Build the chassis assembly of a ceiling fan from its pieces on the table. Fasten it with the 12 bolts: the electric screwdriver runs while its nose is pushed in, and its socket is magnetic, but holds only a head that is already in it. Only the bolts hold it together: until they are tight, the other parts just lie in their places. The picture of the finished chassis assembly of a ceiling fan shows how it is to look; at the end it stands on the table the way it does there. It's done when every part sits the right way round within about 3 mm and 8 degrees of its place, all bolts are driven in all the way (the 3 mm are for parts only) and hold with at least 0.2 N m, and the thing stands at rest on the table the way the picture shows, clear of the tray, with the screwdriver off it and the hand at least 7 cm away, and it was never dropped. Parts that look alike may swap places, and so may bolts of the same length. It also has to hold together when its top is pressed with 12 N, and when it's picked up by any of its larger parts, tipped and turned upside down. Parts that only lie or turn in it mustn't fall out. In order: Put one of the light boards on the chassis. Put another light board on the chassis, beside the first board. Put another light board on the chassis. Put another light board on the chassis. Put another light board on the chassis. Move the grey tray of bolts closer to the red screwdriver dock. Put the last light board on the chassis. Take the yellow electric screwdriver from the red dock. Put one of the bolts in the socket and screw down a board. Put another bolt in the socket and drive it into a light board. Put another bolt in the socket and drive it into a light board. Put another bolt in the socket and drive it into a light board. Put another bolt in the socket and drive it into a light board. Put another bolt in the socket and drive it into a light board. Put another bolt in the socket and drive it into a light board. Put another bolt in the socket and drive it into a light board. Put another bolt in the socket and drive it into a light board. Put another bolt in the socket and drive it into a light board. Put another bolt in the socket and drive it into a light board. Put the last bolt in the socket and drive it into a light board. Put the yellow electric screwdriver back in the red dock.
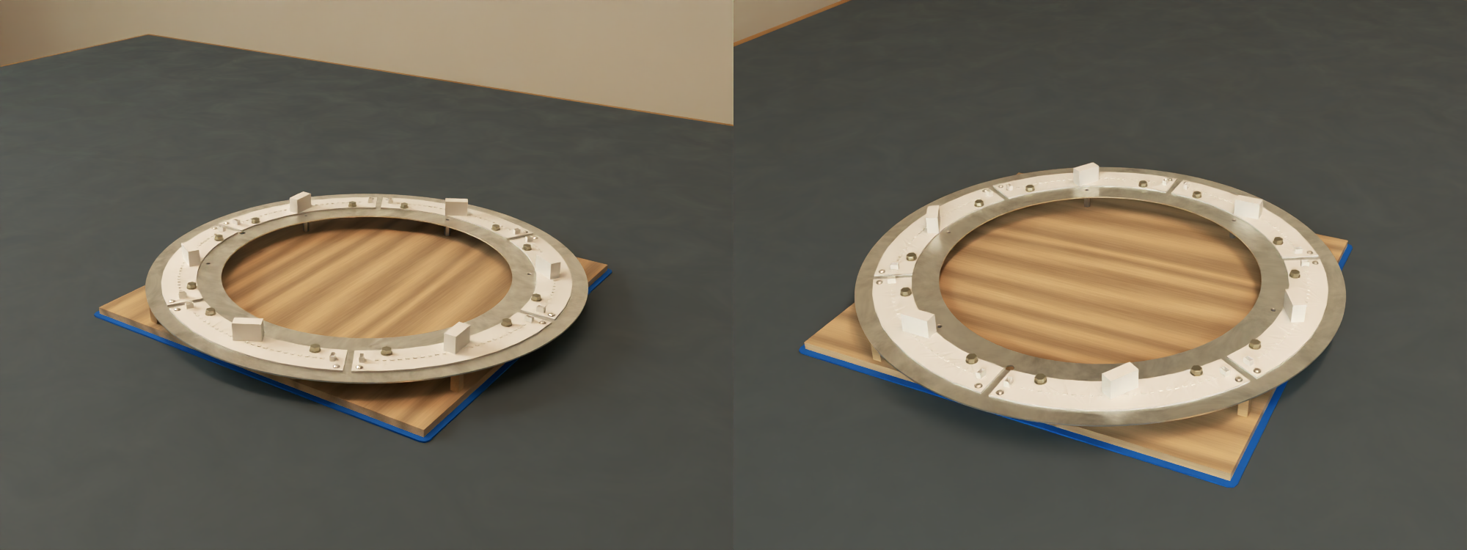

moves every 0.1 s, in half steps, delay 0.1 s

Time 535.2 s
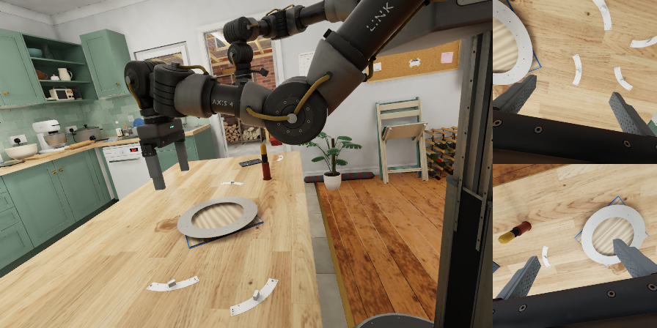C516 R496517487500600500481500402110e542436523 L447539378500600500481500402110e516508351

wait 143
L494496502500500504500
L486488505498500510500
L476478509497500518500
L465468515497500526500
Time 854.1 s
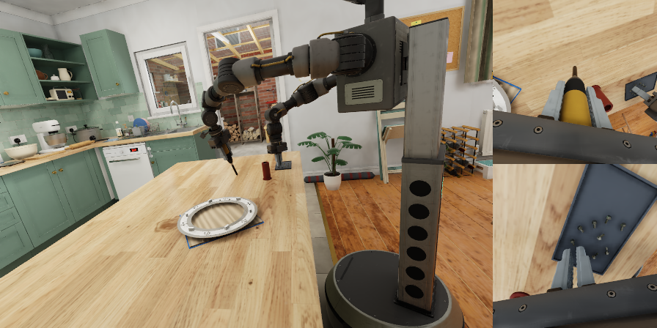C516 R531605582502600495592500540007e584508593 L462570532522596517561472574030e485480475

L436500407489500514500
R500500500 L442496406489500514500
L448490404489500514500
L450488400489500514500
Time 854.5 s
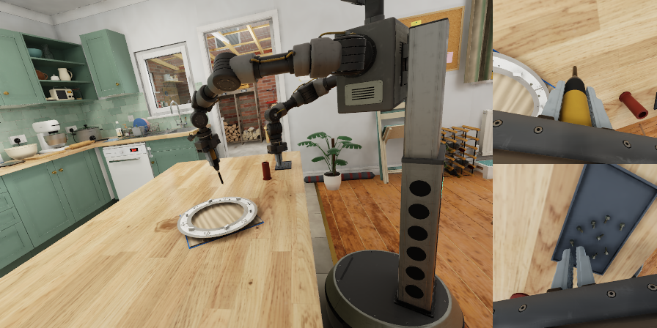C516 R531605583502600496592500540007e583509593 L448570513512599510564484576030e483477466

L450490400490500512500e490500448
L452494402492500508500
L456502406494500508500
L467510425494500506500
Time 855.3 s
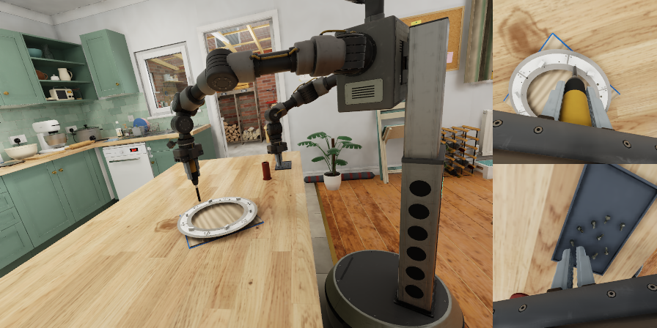C516 R531605583502600496592500540007e583508593 L431572478500600500565500576030e480478448

L500502498
hold
hold
hold
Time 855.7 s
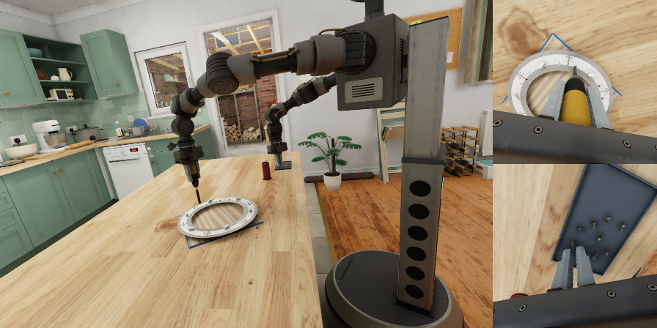C516 R531605583502600496592500540007e583508592 L431573478500600500565500576030e480480448

hold
L502498500
hold
hold
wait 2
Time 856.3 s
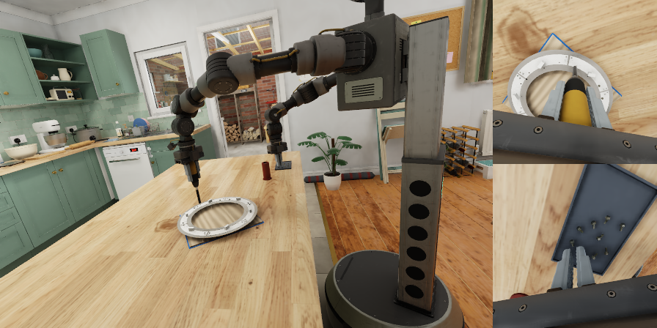C516 R531605583502600496592500540007e583508592 L432573478500600500565500576030e480480448

hold
hold
hold
hold
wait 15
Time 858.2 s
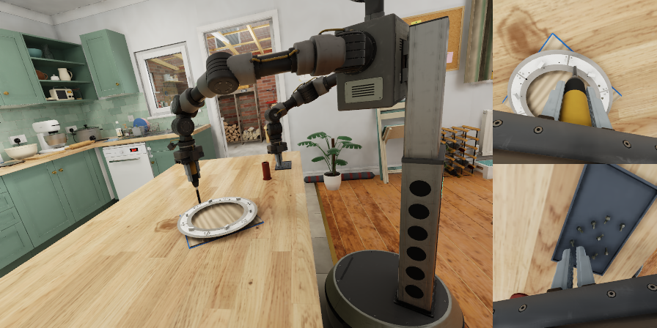C516 R531605583502600496592500540007e583508592 L432573478500600500565500576030e480480448

hold
hold
hold
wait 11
R500504500500498500500 L502500502
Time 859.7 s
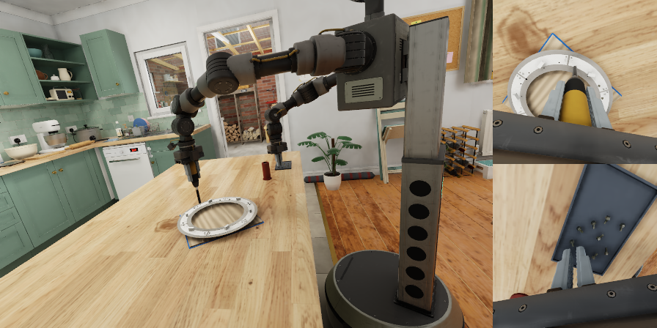C516 R531605583502600496592500540007e583508592 L432573478500600500565500576030e480480448

R498510500 L504504504498500500500
R498514500500498500500 L504504504
R500512502 L502504502
R500508502
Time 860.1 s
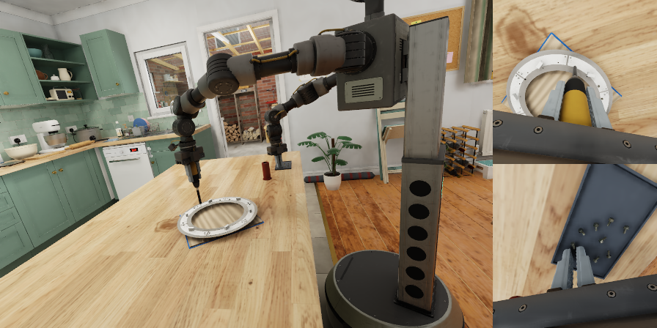C516 R531607583503600496591499541007e583509590 L432575479500600499565501576030e480481449

R500504500 L502500502
hold
R500500500500498500503
R500500500500498500503
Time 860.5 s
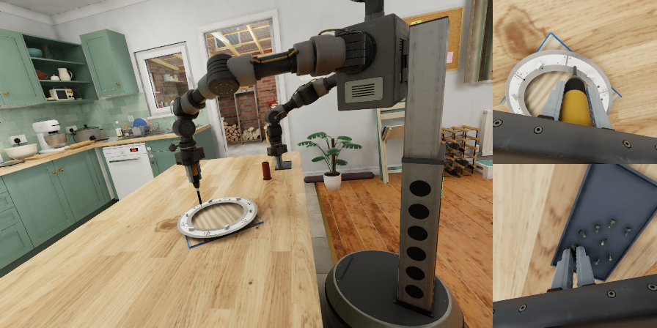C516 R531608583502600496591500541007e582510590 L432575479500600499565501576030e480481449

R500500500500500502503 L500498502
R500500500500500502503
R502500502500500500497 L498498502
R500500502 L500500500
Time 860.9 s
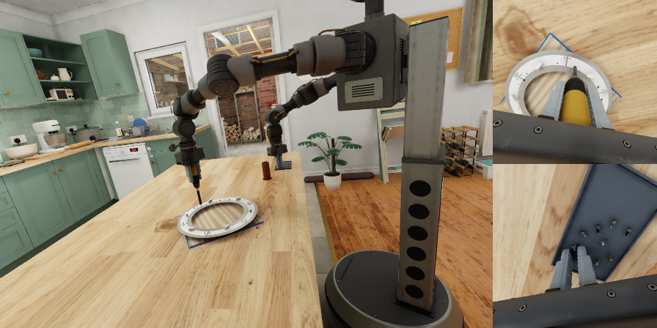C516 R530608583502600496591500542011e583510590 L432575479500600499565501576030e480481449

R500500502
R500500502
R500500504
hold
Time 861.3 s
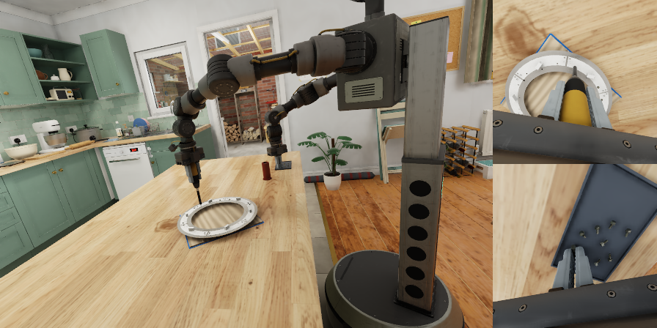C516 R530608583502600496591500542005e582510590 L432575479500600499565501576030e480481449

hold
R500500502500500500495
R502500500
hold
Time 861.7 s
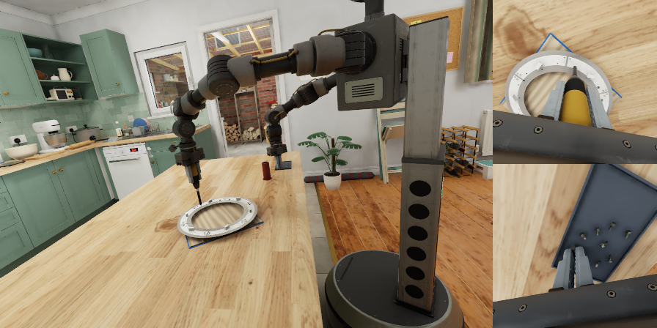C516 R530608584502600496591500542003e582510589 L432575479500600499565501576030e480482450

hold
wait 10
R500498500 L502500502
R502490500 L502504502
R502484502498492504500 L500506502
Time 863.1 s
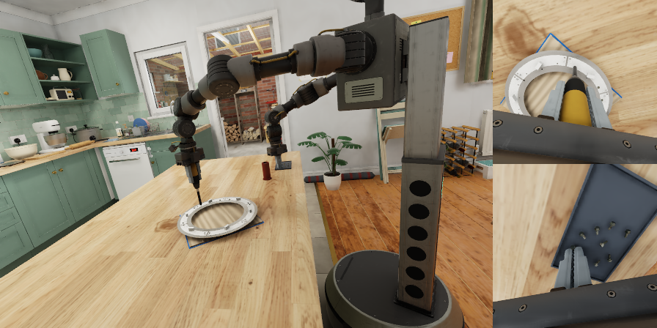C516 R530608583502600496591500542002e582510590 L432576479500600499565501576030e480482450

R500480502496478508500 L500506500
R500480500491458516500 L502506500
R504486500489438524500
R506492500489424532500
